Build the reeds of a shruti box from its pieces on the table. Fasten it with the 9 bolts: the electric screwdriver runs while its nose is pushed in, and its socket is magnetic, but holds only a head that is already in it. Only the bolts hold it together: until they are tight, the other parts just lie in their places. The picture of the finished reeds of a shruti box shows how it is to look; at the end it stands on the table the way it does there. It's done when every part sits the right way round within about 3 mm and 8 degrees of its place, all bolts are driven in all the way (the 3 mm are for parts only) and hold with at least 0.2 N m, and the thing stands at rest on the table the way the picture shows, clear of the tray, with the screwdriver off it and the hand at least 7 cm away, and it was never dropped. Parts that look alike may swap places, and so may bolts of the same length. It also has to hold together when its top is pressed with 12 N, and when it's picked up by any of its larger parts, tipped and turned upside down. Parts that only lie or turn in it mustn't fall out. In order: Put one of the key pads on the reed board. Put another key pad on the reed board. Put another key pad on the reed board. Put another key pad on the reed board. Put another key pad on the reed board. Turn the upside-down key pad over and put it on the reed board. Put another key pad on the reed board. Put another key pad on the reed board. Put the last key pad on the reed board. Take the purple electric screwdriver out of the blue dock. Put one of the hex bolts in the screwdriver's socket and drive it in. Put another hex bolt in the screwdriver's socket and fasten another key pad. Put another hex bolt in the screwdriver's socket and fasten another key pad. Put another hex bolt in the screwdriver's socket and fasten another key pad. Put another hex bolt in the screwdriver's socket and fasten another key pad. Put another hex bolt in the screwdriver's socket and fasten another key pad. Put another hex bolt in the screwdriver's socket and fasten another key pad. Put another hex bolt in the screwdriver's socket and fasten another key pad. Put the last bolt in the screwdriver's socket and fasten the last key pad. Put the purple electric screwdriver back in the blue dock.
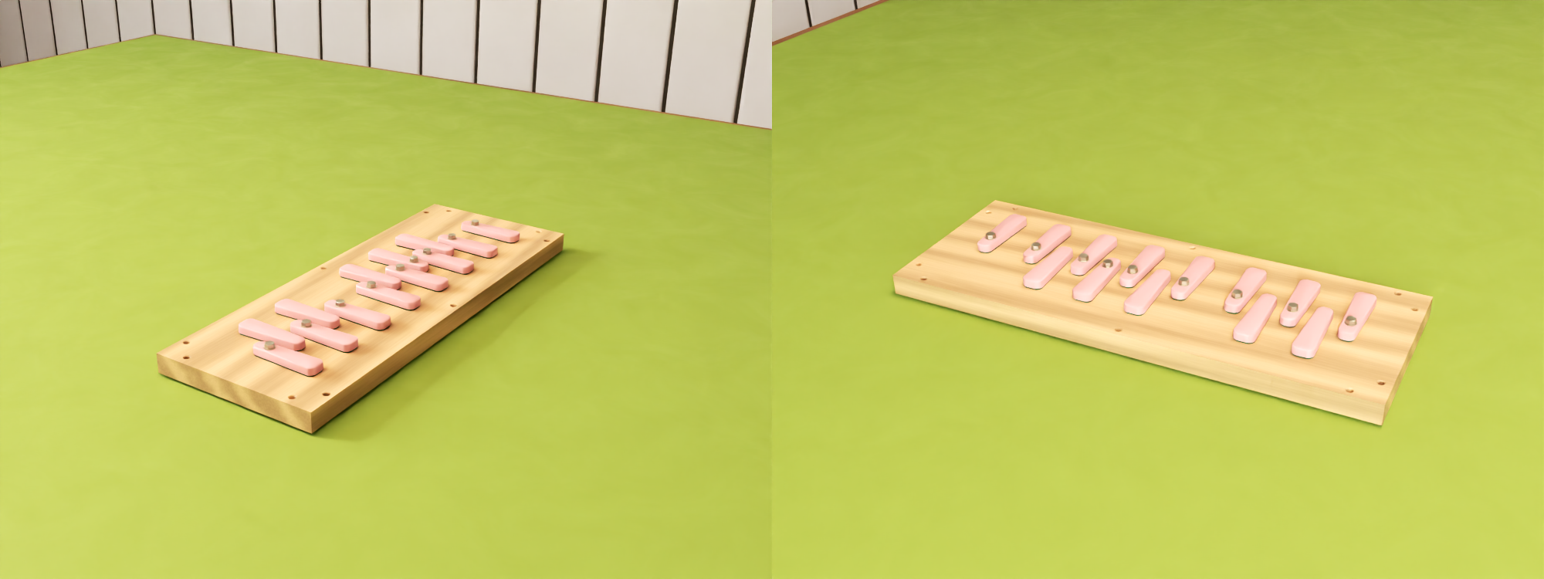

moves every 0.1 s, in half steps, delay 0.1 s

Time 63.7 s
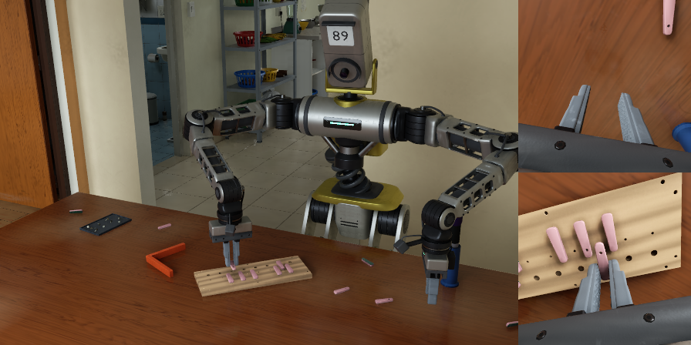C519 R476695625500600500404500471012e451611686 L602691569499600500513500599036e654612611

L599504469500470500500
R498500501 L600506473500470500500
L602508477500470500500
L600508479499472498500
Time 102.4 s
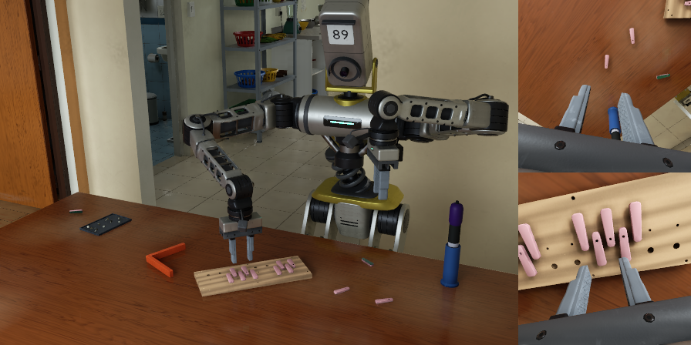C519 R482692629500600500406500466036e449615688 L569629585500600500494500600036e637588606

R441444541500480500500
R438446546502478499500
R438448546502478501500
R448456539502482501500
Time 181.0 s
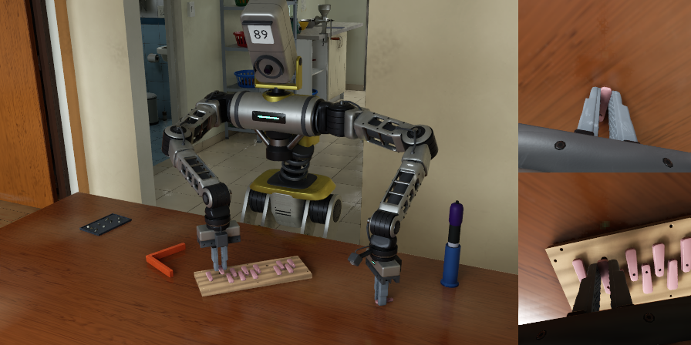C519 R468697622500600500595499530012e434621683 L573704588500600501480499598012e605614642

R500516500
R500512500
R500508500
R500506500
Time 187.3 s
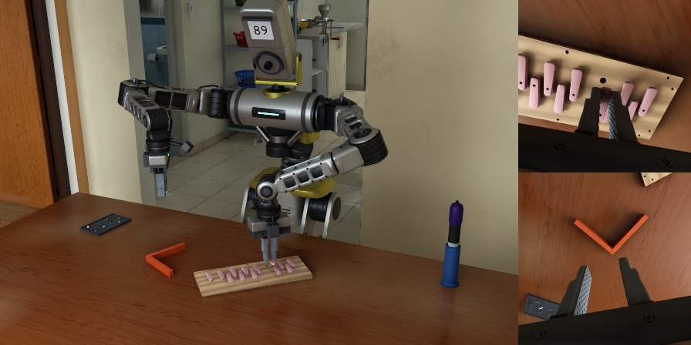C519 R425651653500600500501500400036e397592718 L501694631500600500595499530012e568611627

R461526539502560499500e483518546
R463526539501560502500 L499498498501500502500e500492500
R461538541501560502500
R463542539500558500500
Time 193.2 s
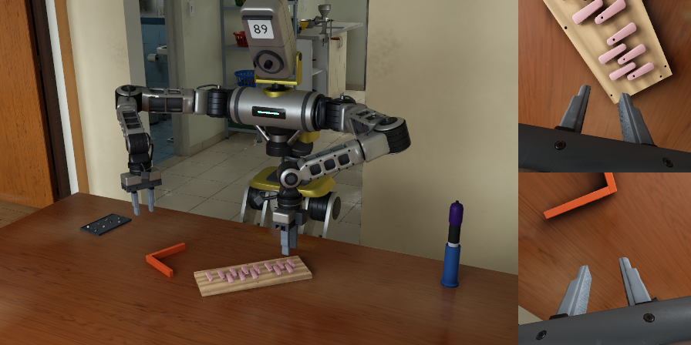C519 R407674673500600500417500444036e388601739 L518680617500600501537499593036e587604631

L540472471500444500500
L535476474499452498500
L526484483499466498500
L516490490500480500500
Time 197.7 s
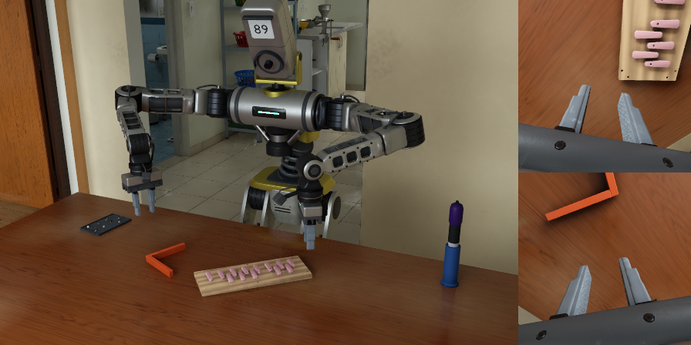C519 R409675671501600500418501443036e388601737 L530674612500600500491500600036e596603637

R528498466500490500500 L546500508500490500500 B477499547
R529498468500490500500 L544500509500490500500 B474499557
R530500471498492501500 L540500510500490500500 B470498565
R528500474498492501500 L536500511500492500500 B467498571
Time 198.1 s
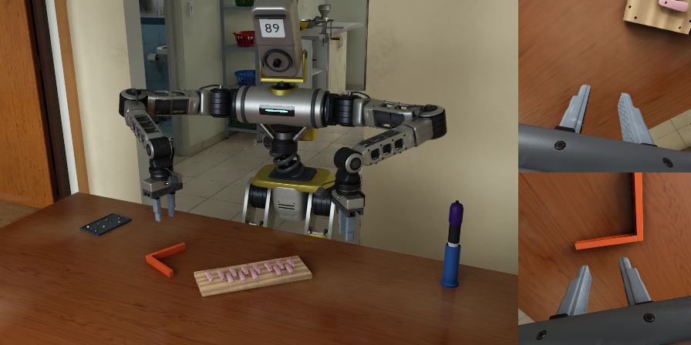C519 R428674659501600501431501427036e396601721 L559674626500600500472500596036e619604662

R524500481500492500500 L528498513500494500500 B465498575
R519500487500494500500 L522498511500494500500 B464497578
R514500490 L515500508 B463497579
R509498494498498501500 L508500508 B463497579
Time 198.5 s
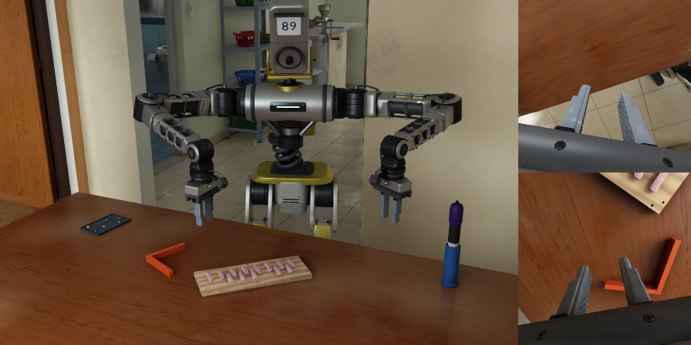C519 R459674652500600501454501411036e412601704 L594674655500600500447499585036e642605707

R504498499 L503500503 B465498577
R496500501500500500500 L497500497 B467498572
R486502504500502500500 L489500490 B470498566
R476502504500506500500 L484500486500504500500 B473498558
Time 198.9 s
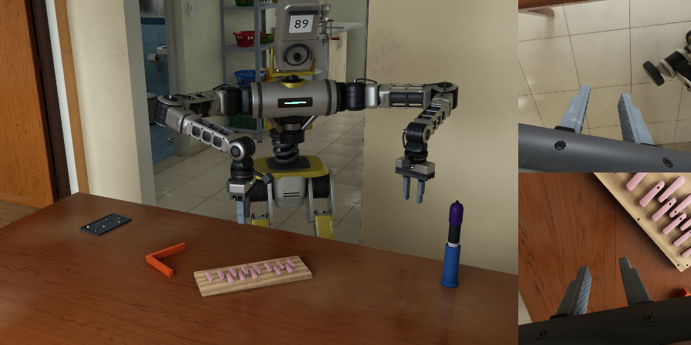C519 R486674655500600500476500403036e429601694 L617674690499600500428500570036e652605751

R472500505500506500500 L480500479500506500500 B477499550
R469500506500506500500 L478500473500508500500 B482499540
R463500508500508500500 L477500469500508500500 B487500529
R456502508500510500500 L472500466502510499500 B492500517
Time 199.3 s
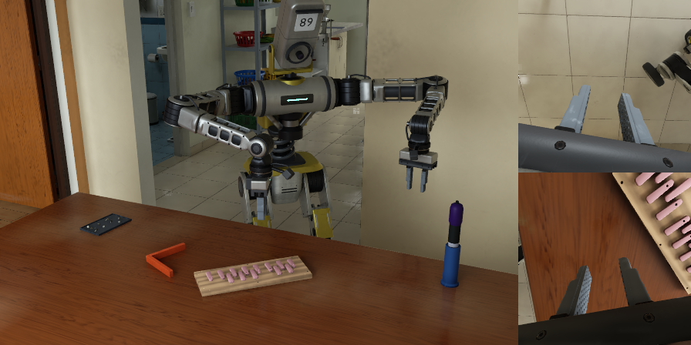C519 R498674662500600500487500401036e436601693 L623674711499600500421500561036e651605776

R455502508502510499500 L471500462502510499500 B497500505
R453502509502512499500 L471500462500510500500 B500500494
R453502509500512500500 L469500463500510500500e486492456 B500500483
R457500511500510500500e465496526 L470500467500510500500 B500500473
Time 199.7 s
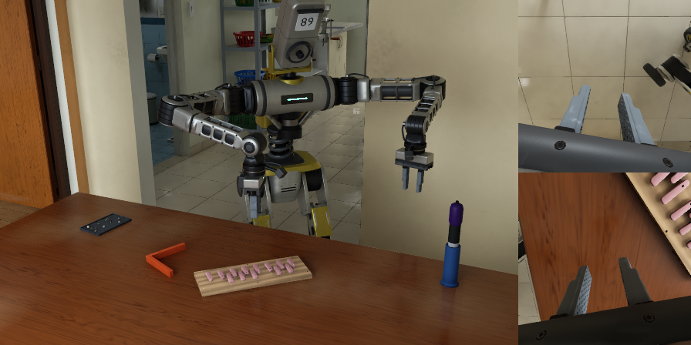C519 R488675665500600501479500402036e426602701 L617674706499600501425499566036e647604767

R458498513500510500500 L471498468499510498500 B500500464
R462498512500508500500 L471500470500510500500 B500500455
R464502514500508500500 L472502474500510500500 B500500447
R467500515500508500500 L471500477498508501500 B500500439
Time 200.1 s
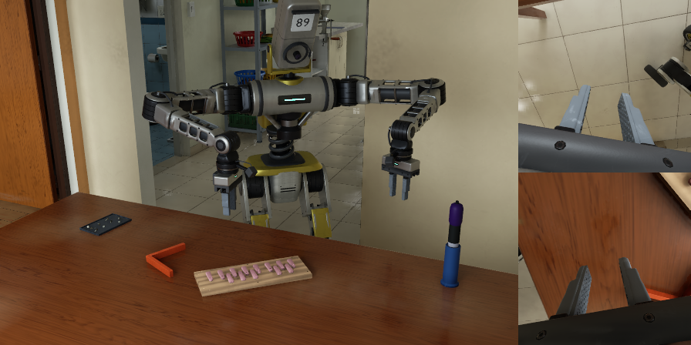C519 R466674673500600500462500407036e410602720 L600674689500600501439499579036e639603743

R469500517500508500500 L472500481498508501500 B500500432
R475500515500506500500 L475500484500506500500 B499500427
R479500514500506500500 L478498487500506500500 B500500423
R485500512 L481498493 B500500421
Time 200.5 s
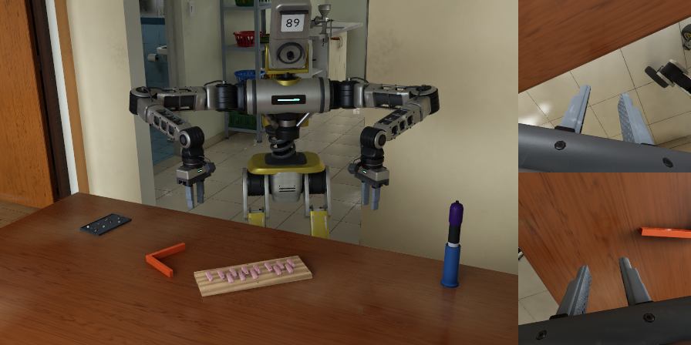C519 R442674688500600500442500418036e398603743 L576674674500600501458499591036e627603722

R489500511500504500500 L486500493500504500500 B500500419
R492500508 L489500497 B500500418
B500500419
R500500500 L502500499 B500500422
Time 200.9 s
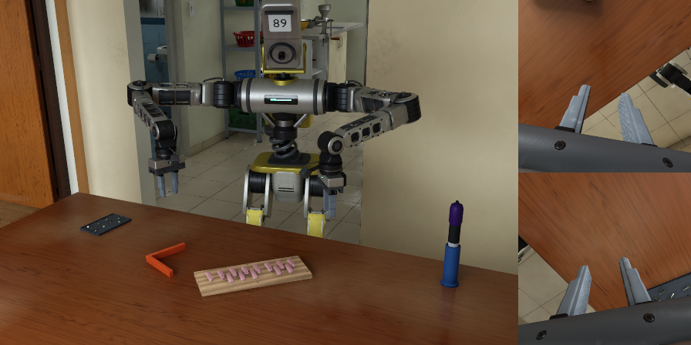C519 R418674713500600500423500437036e390603778 L543674663500600501484499599036e605603697

R505500495 L506500500498498501500 B500500426
R506500490500498500500 L513500501 B500500431
R507500486502496499500 L516500500500496500500 B500500437
R509500481502494499500 L520500499500496500500 B500500444
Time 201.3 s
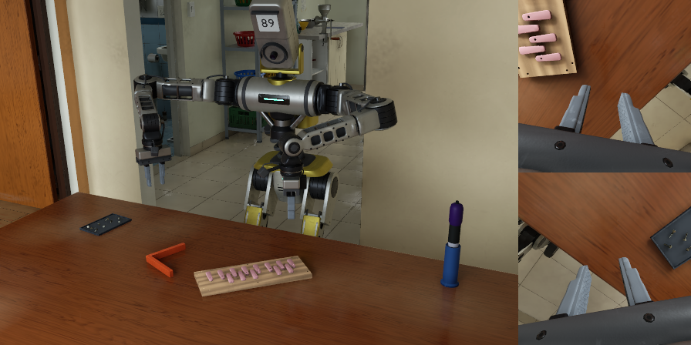C519 R404674737500600500411500455036e391603806 L516674661500600500505500600036e584603680

R512500476500494500500 L527500499500494500500 B500500451
R511500472500494500500 L531500498500492500500 B500500460
R510500468500494500500 L534500497500492500500 B500500470
R513500463500492500500 L538500494500492500500 B500500480
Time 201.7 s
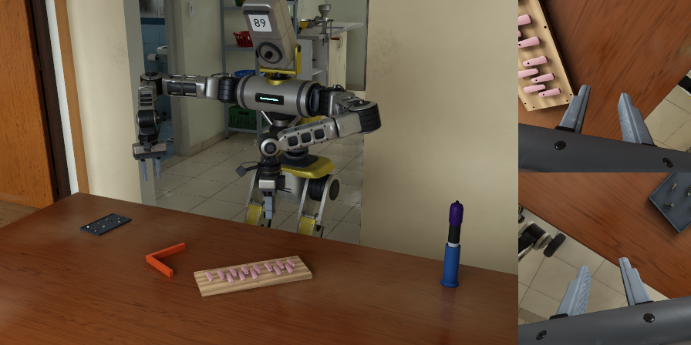C519 R399674750501600500406501465036e394603819 L503674663500600500516500599036e572603673

R514500461500490500500 L540502494500492500500 B500500491
R514498461500490500500 L542500495500490500500 B506500502
R516500459500490500500 L545500496500490500500 B519500515
R515502455500490500500e500490452 L546502494500490500500 B535501526
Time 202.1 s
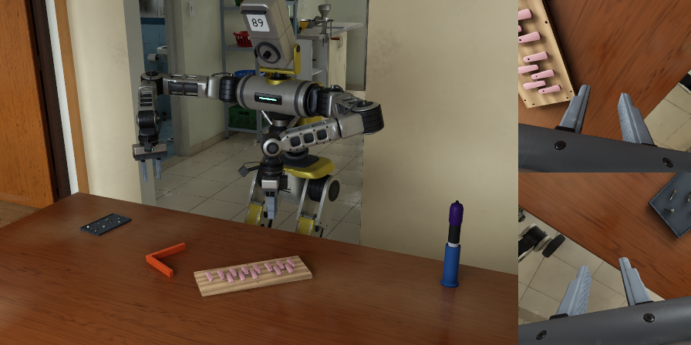C519 R401674745501600500408501462036e394602814 L506674662500600500513500599036e576604672

R514504453500488500500 L544506494502490499500 B548502536
R514500461500490500500 L539504498502490499500 B554502541
R514500474500494500500 L530502502500492500500 B555502541
B549501536
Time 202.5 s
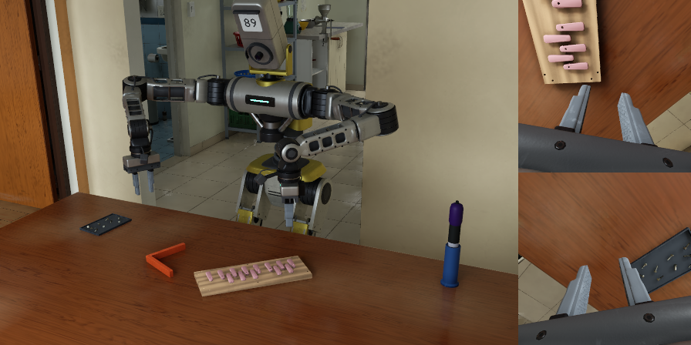C519 R399674710501600500416501446036e383601778 L518674646500600500496500600036e585603667

R499500502 L496498501500502500500 B537501528
R490500517500504500500 L483498498500504500500 B521501517
R485498531498508501500 L470498498500508500500
R480496534498510501500 L464498497500510500500
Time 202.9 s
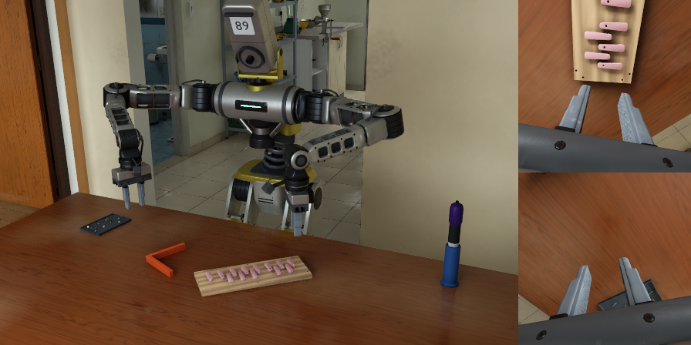C519 R397675685501600501421501439036e375601752 L521674632500600500487500599036e586603659

R483498529 L468498498
R490500515500504500500 L481500497500504500500
R497502505
hold
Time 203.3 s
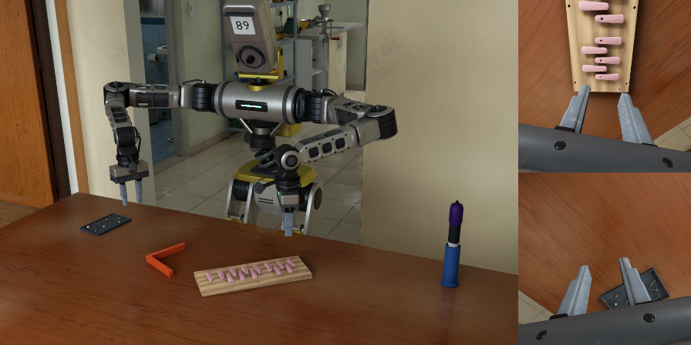C519 R394674692501600500418500443036e373601758 L515674632500600500492500600036e581603656

hold
hold
R500500500
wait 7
R495502503500504500540 L503498495
R484504509500512500540 L512492482
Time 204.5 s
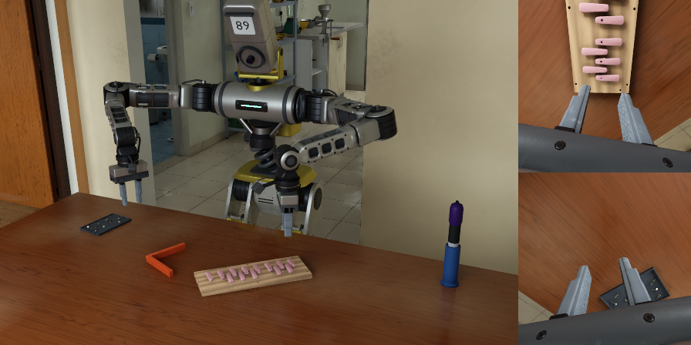C519 R394674692500600500418500443036e373601758 L515674632500600500492500600036e581603656

R465510518500526500540 L524484465
R444514530500542500534 L539476444500502500500
R428518540500554500500 L554472430500504500530
R421520546500558500500 L565468427
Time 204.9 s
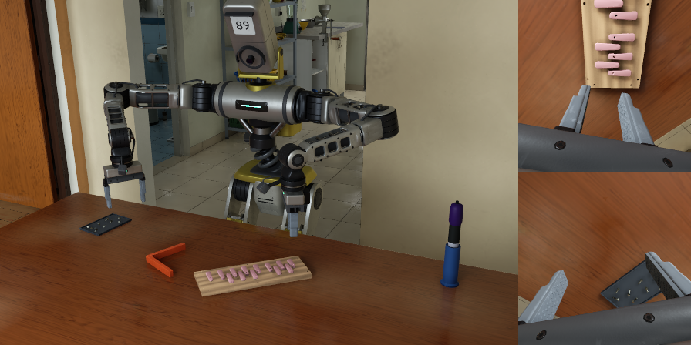C519 R387676695500600500408500460110e373602764 L520671624500600501493499600036e583603657

R420520548500560500500 L573466431500502500500
R422520548500558500500 L578466436500502500500
R433518543500550500500 L582468443
R453512533501536502500 L584468451498502499500
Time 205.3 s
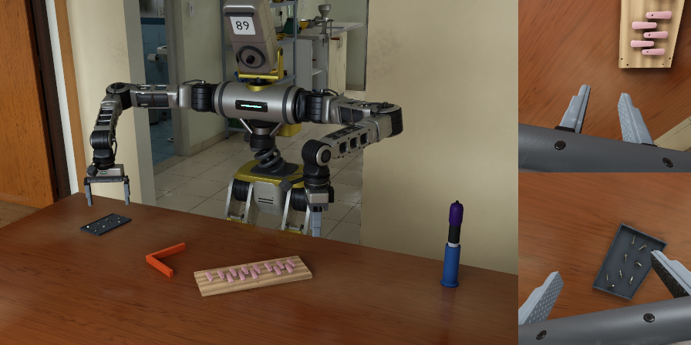C519 R370681706501600500400501502110e372605775 L535664610499600501495499600048e586602659

R472506520501522502500 L587468460498504499500
L593468467e518488514
R498500501500502500500e500494500 L596468470500502500500
R500500500 L598468478500502500500e519494516
